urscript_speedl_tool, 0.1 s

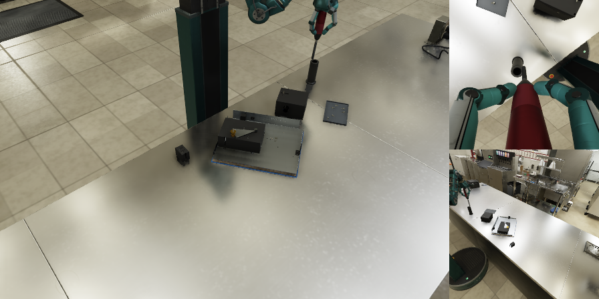R 395 662 1408, -5 100 0, -87 -4 48, 28, tips 0 -21 151, 21 12 152, -19 11 151. Base. Camera 932, 0 69 72, 100 0 0

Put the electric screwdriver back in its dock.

speedl(in_tool([-0.062, -0.015, 0.047, 0.02, 0.03, -0.15]), a=5)
rq_move(232)
set_thumb([0.000, 0.000, 0.000])
set_index([0.000, 0.000, -0.010])
set_middle([0.010, -0.010, -0.010])
set_base([0.000, 0.000, 0.00])
